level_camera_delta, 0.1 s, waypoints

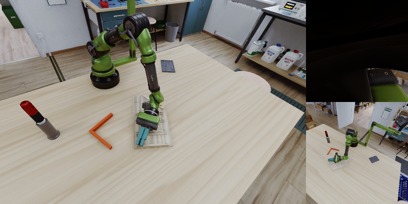R -12 543 258, -30 30 -90, 95 0 -32, 6. Camera 584, 6 74 67, 100 -8 0

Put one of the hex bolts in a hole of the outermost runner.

R500502500500500500494
